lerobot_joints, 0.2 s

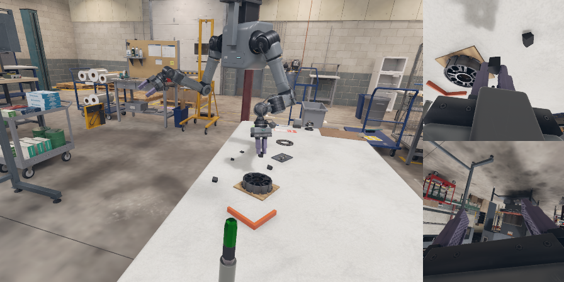R joints 4 15 -8 114 4 -64 -9, 592 -279 322, 81 -9 -58, -14 93 -35, 94. L joints -22 16 35 108 -69 -75 -65, 275 504 114, 11 27 -96, -94 33 -1, 20. Torso joints 558. Base. Camera 1094 1241 549, -54 -77 -34, -83 56 4
{"right_j1.pos": 3.8, "right_j2.pos": 15.1, "right_j3.pos": -7.9, "right_j4.pos": 114.4, "right_j5.pos": 4.2, "right_j6.pos": -63.7, "right_j7.pos": -8.7, "right_grip.pos": 100, "left_j1.pos": -21.8, "left_j2.pos": 16.1, "left_j3.pos": 34.7, "left_j4.pos": 108.1, "left_j5.pos": -69.2, "left_j6.pos": -75.1, "left_j7.pos": -65.4, "left_grip.pos": 21, "t1.pos": 557.8, "forward.pos": 0.0, "left.pos": 0.0, "turn_left.pos": 0.0}

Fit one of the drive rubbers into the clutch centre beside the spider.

{"right_j1.pos": 3.8, "right_j2.pos": 15.1, "right_j3.pos": -7.9, "right_j4.pos": 114.3, "right_j5.pos": 4.2, "right_j6.pos": -63.6, "right_j7.pos": -8.7, "right_grip.pos": 100, "left_j1.pos": -21.0, "left_j2.pos": 25.0, "left_j3.pos": 32.8, "left_j4.pos": 101.6, "left_j5.pos": -65.0, "left_j6.pos": -66.5, "left_j7.pos": -73.1, "left_grip.pos": 11, "t1.pos": 558.3, "forward.pos": -0.1, "left.pos": -0.1, "turn_left.pos": 0.0}
